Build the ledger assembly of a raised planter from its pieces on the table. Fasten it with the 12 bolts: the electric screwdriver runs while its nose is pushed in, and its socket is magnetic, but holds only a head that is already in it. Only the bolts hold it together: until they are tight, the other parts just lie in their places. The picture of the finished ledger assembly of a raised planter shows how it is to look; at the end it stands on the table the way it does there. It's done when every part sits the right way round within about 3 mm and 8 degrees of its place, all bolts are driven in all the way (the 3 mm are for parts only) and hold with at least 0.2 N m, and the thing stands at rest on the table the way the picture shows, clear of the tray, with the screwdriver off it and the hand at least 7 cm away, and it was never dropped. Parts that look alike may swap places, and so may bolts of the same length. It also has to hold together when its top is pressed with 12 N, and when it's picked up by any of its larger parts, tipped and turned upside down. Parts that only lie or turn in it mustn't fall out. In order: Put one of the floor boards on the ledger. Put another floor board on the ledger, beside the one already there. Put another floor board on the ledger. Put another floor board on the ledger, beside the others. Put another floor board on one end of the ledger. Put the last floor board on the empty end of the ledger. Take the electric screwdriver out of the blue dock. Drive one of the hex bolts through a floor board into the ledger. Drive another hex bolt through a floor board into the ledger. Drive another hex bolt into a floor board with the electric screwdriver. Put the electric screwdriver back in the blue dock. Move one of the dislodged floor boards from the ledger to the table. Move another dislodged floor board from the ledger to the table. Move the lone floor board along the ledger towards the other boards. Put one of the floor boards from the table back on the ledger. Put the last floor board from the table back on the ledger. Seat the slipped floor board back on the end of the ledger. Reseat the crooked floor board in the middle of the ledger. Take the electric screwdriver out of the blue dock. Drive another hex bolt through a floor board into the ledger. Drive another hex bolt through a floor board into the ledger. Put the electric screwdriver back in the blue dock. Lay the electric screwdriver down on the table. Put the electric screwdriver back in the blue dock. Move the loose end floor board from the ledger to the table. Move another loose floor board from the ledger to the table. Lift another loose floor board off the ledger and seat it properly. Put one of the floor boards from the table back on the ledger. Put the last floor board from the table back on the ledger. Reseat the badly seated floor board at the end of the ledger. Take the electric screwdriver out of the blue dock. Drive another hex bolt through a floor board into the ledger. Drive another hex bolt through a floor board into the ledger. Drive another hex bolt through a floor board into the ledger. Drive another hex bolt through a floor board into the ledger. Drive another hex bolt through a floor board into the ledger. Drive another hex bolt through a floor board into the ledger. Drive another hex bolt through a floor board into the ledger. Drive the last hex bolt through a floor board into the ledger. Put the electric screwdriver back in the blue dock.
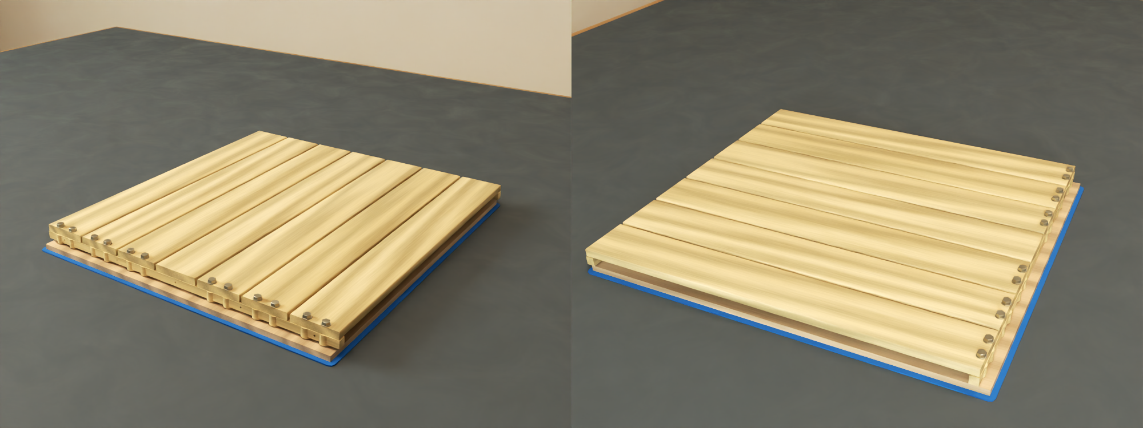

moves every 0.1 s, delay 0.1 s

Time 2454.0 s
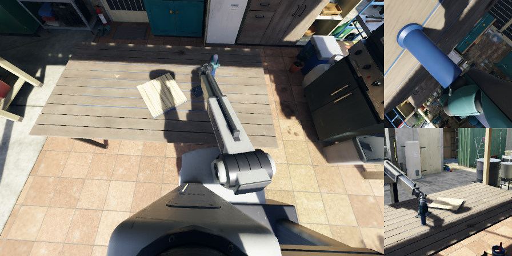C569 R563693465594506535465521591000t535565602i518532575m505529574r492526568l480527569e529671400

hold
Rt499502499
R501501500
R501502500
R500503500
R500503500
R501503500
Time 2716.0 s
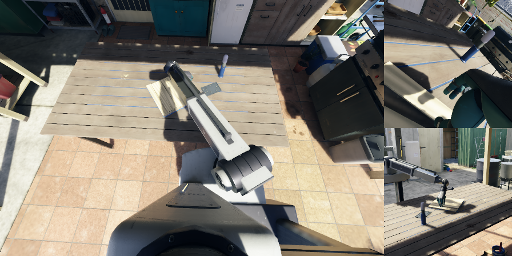C569 R487710429499600500590500544047t515517622i524579623m506578623r492531578l482532570e475654392

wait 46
R501500500
R501502500
R501505499
R501507499
R502507499
R502505500
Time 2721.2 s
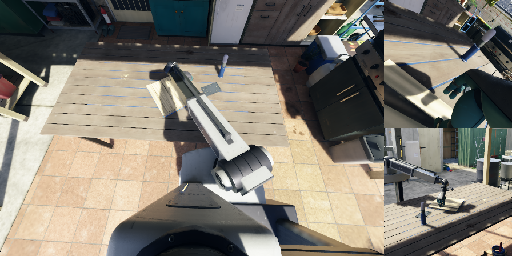C569 R487712428499600500590500544047t515517622i524579623m506578623r492531578l482533571e475656391

R501502500
hold
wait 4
R501501500
R501502500
R501503500
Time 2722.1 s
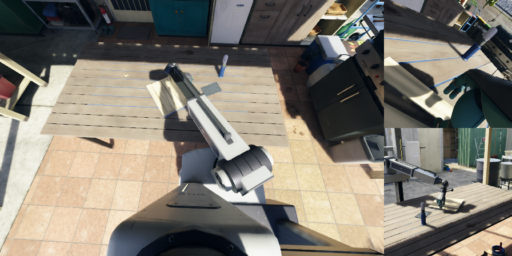C569 R487714428499600500590500544047t515517622i524579623m506578623r492531578l482533571e476657391

R501503501
R501502501
R501502500
R501502500
R501502500
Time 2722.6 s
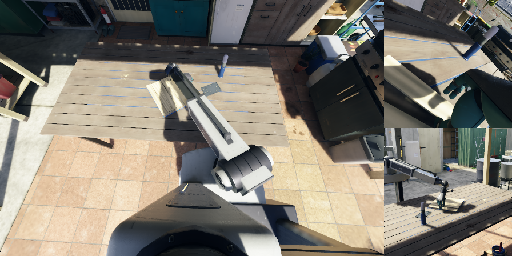C569 R487715428500600500590500544047t515517622i524579623m506578623r492531578l482533571e476658391

R501502500
R501502501
R500502501
R500502501
R501502500
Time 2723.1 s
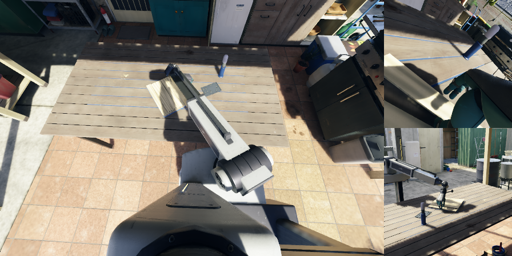C569 R487716428500600500590500544047t515517622i524579623m506578623r492531578l482533571e475659391

hold
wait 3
Rt500501500m500499500
Rt500504500i500497500m500496500
Rt500505500i500496500m500495500
Ri500496500m500495500
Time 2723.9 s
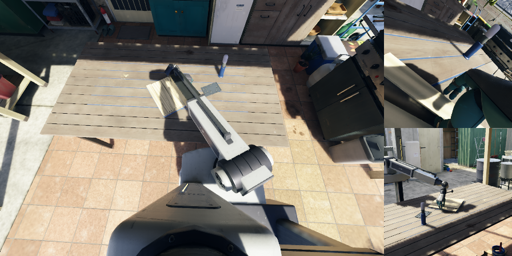C569 R487717428499600500590500544041t516520622i524577623m506575623r492531578l482533571e476660391

R501500501t499504500i500494500m500495500
Rt499499500i500493500m500499500
Ri500493500
Rt500505499i500497499m500498499r500500499
Rt501511498i499495499m500494499r500499497l501499497
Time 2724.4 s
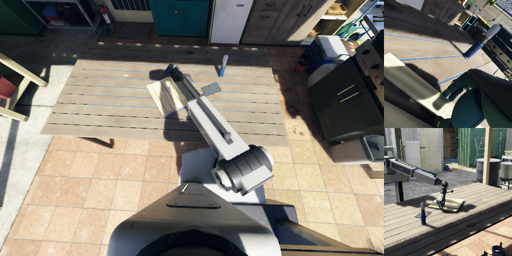C569 R488717428499600500590500544036t515520622i524569623m506572623r492531578l482533571e476660391

Rt501515497i499494499m500492498r500499496l501499496
Ri499494499r500499496l502499496
Ri499494499r500499496l501499496
Rr500499496l501499496
Rr500499496l501499496
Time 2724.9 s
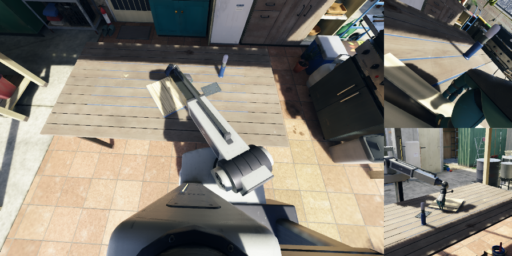C569 R488717428499600500590500544032t515523622i523568623m506571623r492529572l483531564e476659391

Rr500499496l501499496
Rr500499496l501500496
Rr500499496
Rm500493498r500499496l500500498
Rr500500496l500500498
hold
R500499500l500501499
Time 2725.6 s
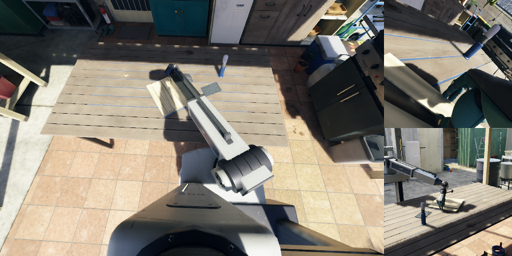C569 R488717428499600500590501544032t515523622i523568623m507571623r492528566l484530558e476659391

R500498500r500501498
R500498500t501510498r500501498
R501497501r500501498
R501496501t501508498
R501495501
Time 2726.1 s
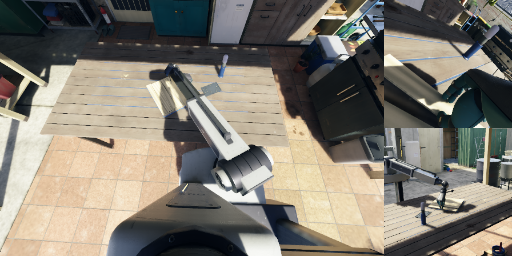C569 R487715428499600500590500544023t515528621i523565622m507568622r492529564l484531557e475658391

R500492500
R501487499
R501483500
R501483501
R501487501
